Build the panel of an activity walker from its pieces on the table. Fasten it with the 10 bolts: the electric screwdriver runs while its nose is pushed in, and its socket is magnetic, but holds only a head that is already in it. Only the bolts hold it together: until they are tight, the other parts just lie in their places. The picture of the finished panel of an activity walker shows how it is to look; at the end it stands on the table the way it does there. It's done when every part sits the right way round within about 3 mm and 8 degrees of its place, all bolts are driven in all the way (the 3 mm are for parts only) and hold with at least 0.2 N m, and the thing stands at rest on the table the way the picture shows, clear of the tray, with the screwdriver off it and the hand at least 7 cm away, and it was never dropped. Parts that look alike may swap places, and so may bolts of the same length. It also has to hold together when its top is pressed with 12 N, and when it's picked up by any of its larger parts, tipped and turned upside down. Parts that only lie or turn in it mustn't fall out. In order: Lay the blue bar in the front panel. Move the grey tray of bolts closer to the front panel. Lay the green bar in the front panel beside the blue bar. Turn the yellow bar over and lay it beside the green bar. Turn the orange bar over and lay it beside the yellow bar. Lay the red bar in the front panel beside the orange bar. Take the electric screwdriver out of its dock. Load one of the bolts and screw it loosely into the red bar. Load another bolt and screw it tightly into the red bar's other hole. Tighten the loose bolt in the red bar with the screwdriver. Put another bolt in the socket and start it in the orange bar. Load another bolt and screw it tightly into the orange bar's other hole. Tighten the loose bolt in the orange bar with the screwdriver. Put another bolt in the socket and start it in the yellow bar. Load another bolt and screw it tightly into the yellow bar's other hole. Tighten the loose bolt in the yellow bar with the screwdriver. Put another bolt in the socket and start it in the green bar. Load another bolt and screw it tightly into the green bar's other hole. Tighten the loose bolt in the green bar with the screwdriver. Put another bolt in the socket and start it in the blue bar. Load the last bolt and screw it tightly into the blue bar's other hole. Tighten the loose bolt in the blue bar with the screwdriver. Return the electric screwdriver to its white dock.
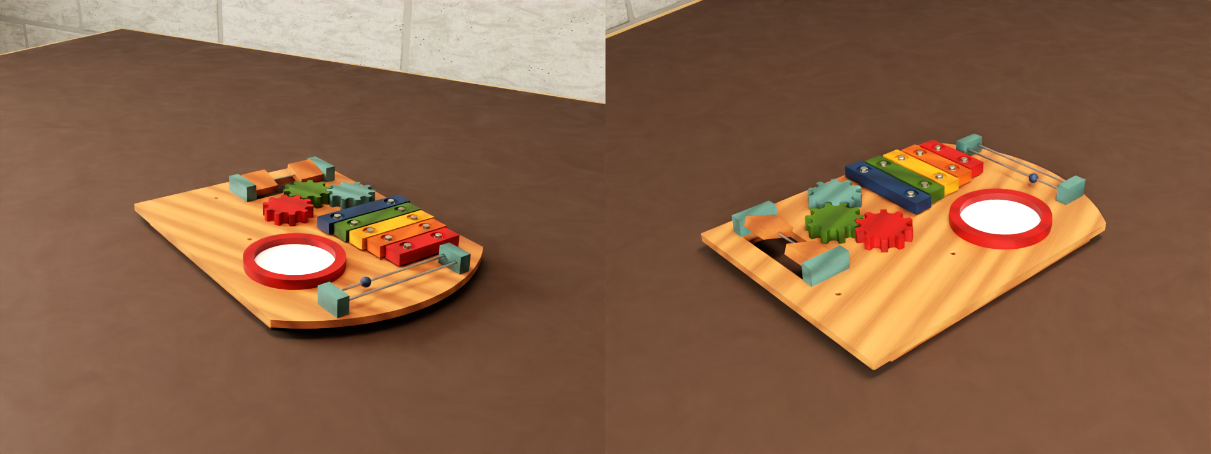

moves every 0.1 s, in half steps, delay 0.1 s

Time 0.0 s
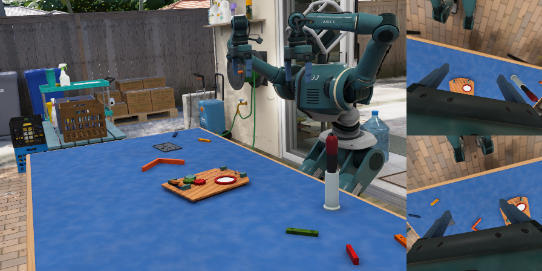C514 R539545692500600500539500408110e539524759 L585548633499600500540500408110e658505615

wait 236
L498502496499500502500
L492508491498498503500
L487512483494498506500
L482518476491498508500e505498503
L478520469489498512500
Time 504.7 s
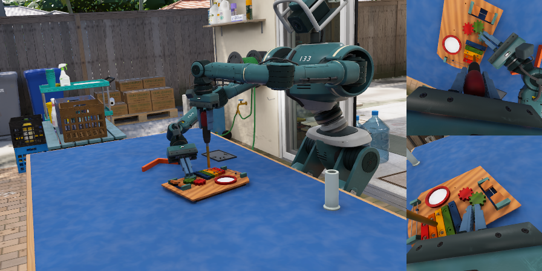C514 R480623606526556421405500469006e511568703 L499583615501600501431500573035e559535573

L521508471
L509512484
hold
L498504499
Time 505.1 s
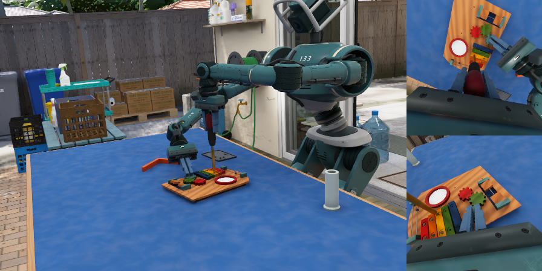C514 R480623606526556421405500469006e511568703 L503585610501600501431500573035e563536566

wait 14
L498502499
L498504499
L498506499
L498504499
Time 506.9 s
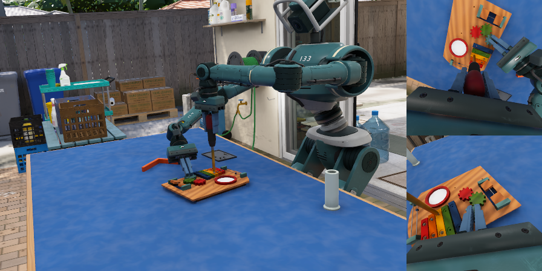C514 R480623606526556421405500469006e511568703 L503586610501600501431500573035e563536566

L497504498
L495504497
L498504496
L502506497
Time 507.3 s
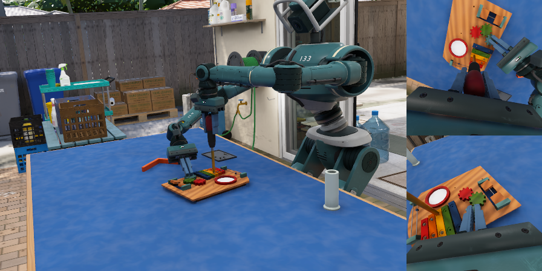C514 R480623606526556421405500469005e511568703 L503586610501600501431500573035e563537566

L504504498
L504504500
L501504503
L498504503
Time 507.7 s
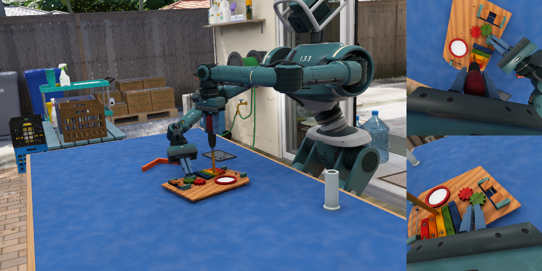C514 R480623606526556421405500469005e511568703 L503586610500600501431499573035e563537566

L495504504
L495504502
L494502499
L496502495
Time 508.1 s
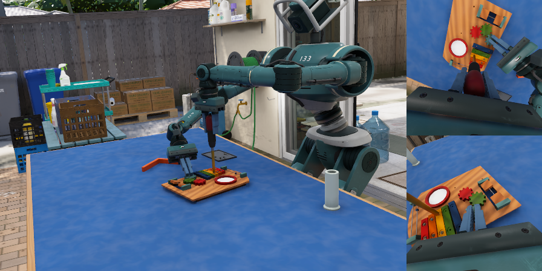C514 R480623606526556421405500469005e511568703 L503586611501600500431500573035e563536567

L499502497
L501502498
hold
L500502500
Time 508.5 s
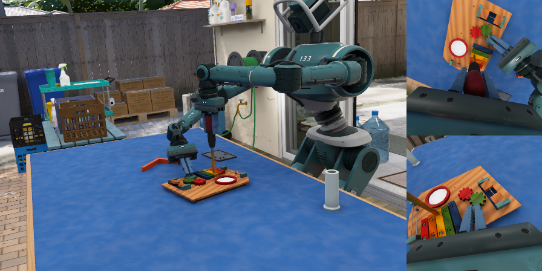C514 R480623606526556421405500469005e511568703 L503586610501600501431500573035e563537566

hold
hold
L498500499
hold
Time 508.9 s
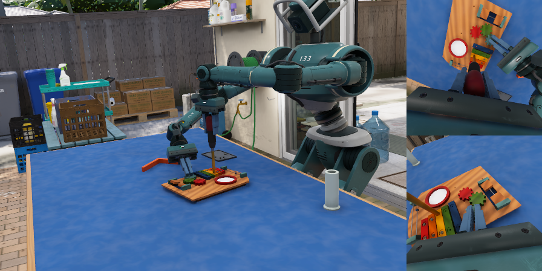C514 R480623606526556421405500469005e511568703 L503587610501600501431500573035e563537566

hold
hold
hold
hold
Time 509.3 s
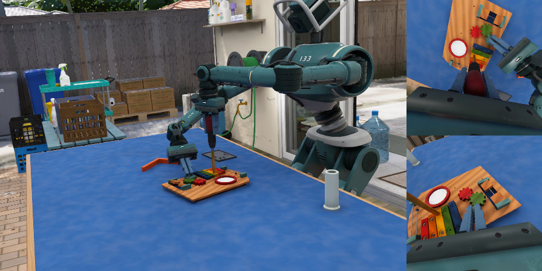C514 R480623606526556421405500469005e511568703 L503587610501600501431500573035e563537566

hold
hold
hold
hold
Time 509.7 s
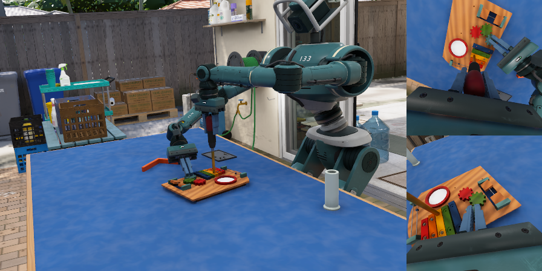C514 R480623606526556421405500469005e511568703 L503587610501600501431500573035e563537566

hold
hold
L498504499
L498508499
L498512499
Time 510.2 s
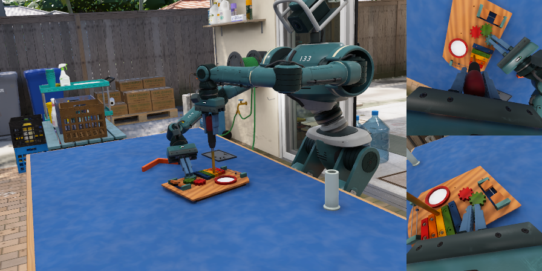C514 R480623606526556421405500469005e511568703 L503587610501600501431500573035e563537566

L498514499
hold
hold
L500510500
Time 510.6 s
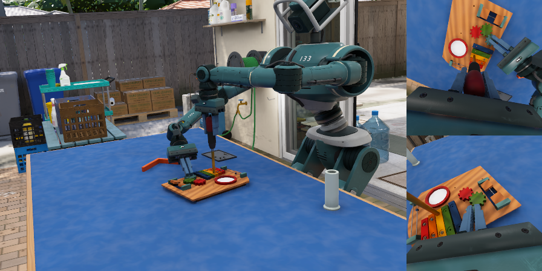C514 R480623606526556421405500469005e511568703 L503587610501600501431500573035e563537566

L498512499
hold
hold
hold
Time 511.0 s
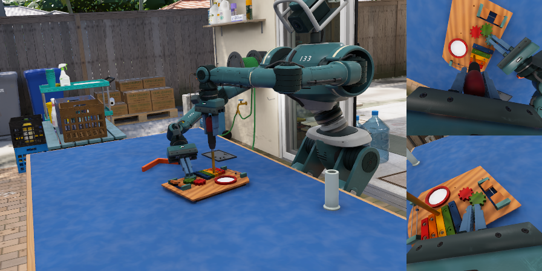C514 R480623606526556421405500469005e511568703 L503588610501600501431500573035e563537566

hold
hold
L498512499
hold
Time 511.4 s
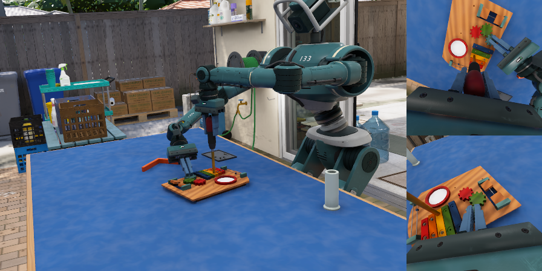C514 R480623606526556421405500469005e511568703 L503588610501600501431500573035e563537566

hold
hold
hold
hold
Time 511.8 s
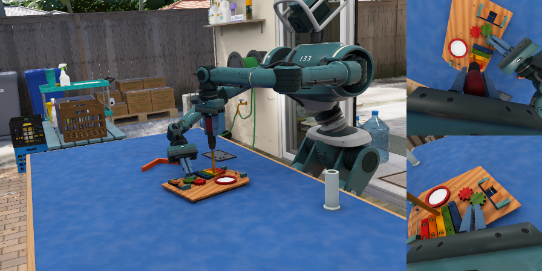C514 R480623606526556421405500469005e511568703 L503588610501600501431500573035e563537566

hold
L498512499
hold
L500512500
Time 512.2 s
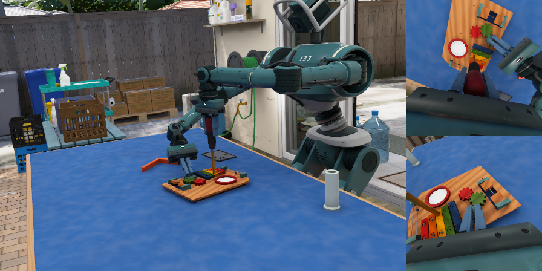C514 R480623606526556421405500469005e511568703 L503588610501600501431500573035e563538566

hold
hold
hold
hold
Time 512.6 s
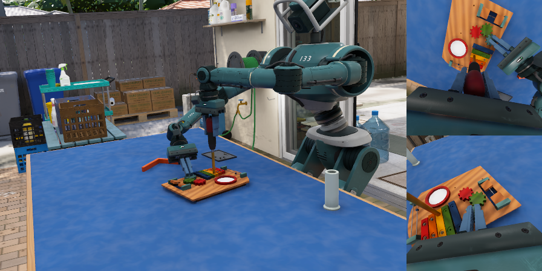C514 R480623606526556421405500469005e511568703 L503588610500600501431500573035e563538566

hold
hold
hold
hold
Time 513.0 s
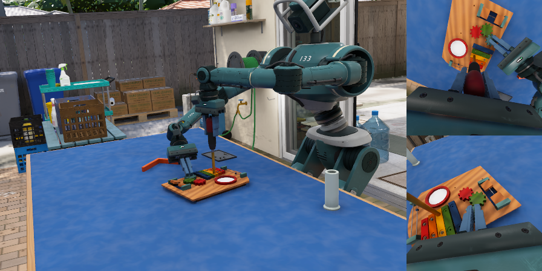C514 R480623606526556421405500469005e511568703 L503588610500600501431500573035e563538566

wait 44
L498508499
L498500499
L498490499
L498480499
R500514504 L499466497
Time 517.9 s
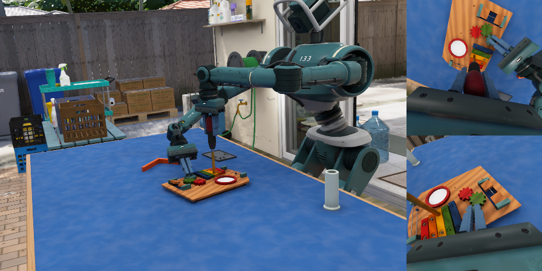C514 R480623606526556421405500469005e511568703 L503588610501600501431500573035e563537566

R501494507 L498462499
R496474519504500500503 L498468499
R482454545
R472450574 L500492500
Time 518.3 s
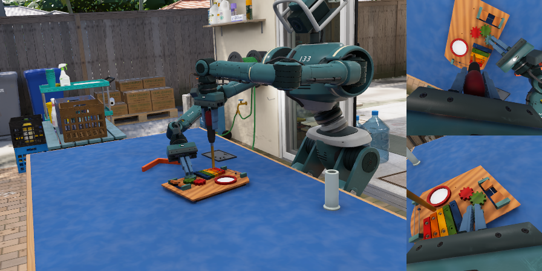C514 R479621607526557422405501469006e510566706 L503581610501600501431500573035e563534567

R468458592e491468577
R472468599 L499498502
R475478601502502497500
R480484599508506491500
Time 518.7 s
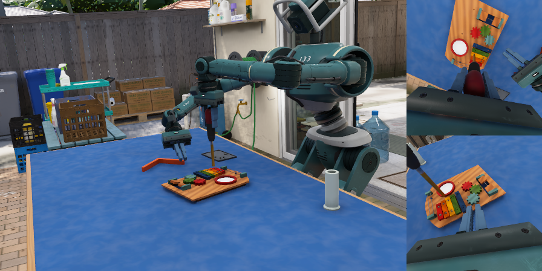C514 R473612625526558423405501469007e507560721 L503580610501600501431500573035e563534567

R499492591520520477500
R519498580533534466500
R536504562540544458500
R544508548543548457503
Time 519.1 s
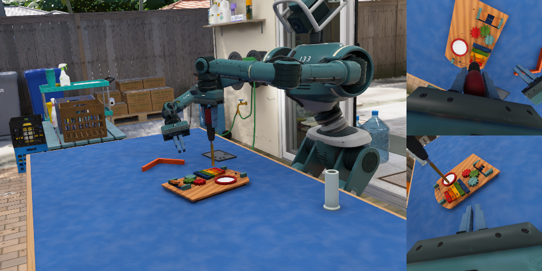C514 R473610644524564427403518484007e509554736 L502580610501600501431500573035e563534567

R548510541542552459500e506440533
R548510541540556463500
R549510544541560464500
R547508543540560465500
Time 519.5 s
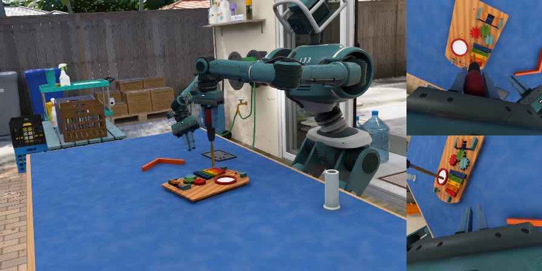C514 R482612653519578440414543528010e511542744 L503580610501600501431500573035e563534567

R547508543538562469500
R547510543538564473500e509462512
R547510543537566475500e509480517
R545512542535568479500e508496518
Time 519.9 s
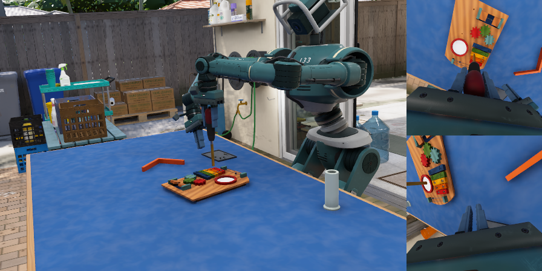C514 R492613662514589456447544572010e513532747 L503580610501600501431500573035e563534567

R544512541535570483500e508506518
R544512541534572485500e508508514
R544508541532574488500
R544506544532574493500e504500509
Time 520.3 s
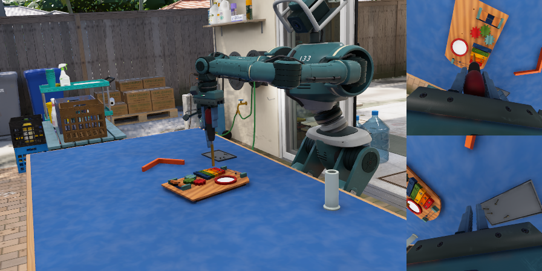C514 R501616671509596474495527596010e515532751 L503580610501600501431500573035e563534567

R545506546530574496500 L500496500
R547512547528572500500
R548522546524562502500e502514505
R544528541518548501500e505530512
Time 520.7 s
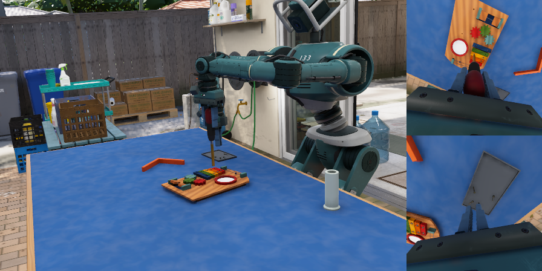C514 R511617680502600492545507589010e515532753 L503580610501600501431500573035e563533567

R537536532509526500500
R526534519
R514520508
hold
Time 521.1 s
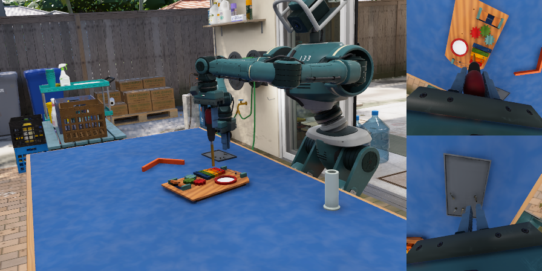C514 R518624687500600500563500577010e516537755 L503580610501600501431500573035e563533567

hold
hold
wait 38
R499500502500500500505
R495504504500494500500
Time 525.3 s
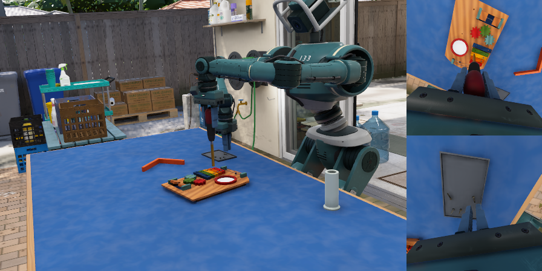C514 R519625687500600499563500578010e516537755 L503580610501600501431500573035e563533567

R494506506500490500500
R493506508500488500497
R493506508502490501500
R493506508502490501500
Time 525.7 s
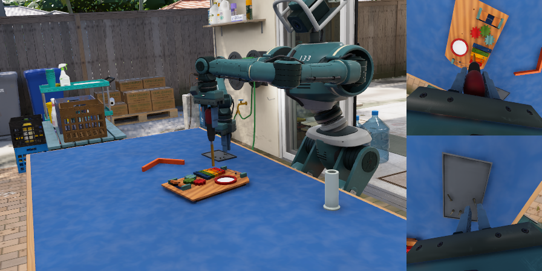C514 R518625688500600499559500581015e517538756 L503580610501600501431500573035e563533567

R493506508500488500500
R492504507500488500500
R492504507500488500500e505508507
R494504506500488500500
